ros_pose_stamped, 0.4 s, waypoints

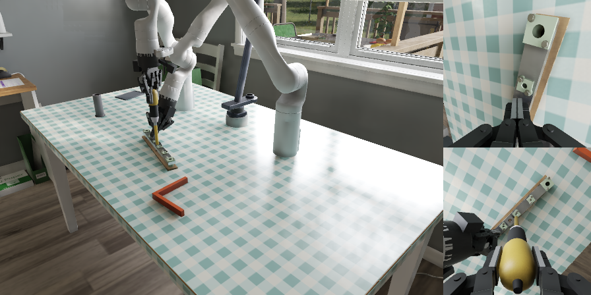R 428 23 990, 1 1 -100, 85 53 1, 36. L 396 -48 815, 50 0 -87, -87 0 -50, 0. Camera 981 1032 1339, -59 -68 -44, -76 65 -1
right_pose: {position: {x: 0.4278, y: 0.0226, z: 0.9897}, orientation: {x: 0.485, y: 0.875, z: 0.007, w: 0.002}}
right_gripper: {position: 0.0363}
left_pose: {position: {x: 0.3956, y: -0.0480, z: 0.8152}, orientation: {x: -0.683, y: 0.683, z: -0.184, w: 0.182}}
left_gripper: {position: 0.0000}

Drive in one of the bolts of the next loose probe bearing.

right_pose: {position: {x: 0.4278, y: 0.0226, z: 0.9817}, orientation: {x: 0.489, y: 0.872, z: 0.001, w: -0.001}}
right_gripper: {position: 0.0265}
left_pose: {position: {x: 0.3971, y: -0.0493, z: 0.8052}, orientation: {x: -0.681, y: 0.685, z: -0.183, w: 0.182}}
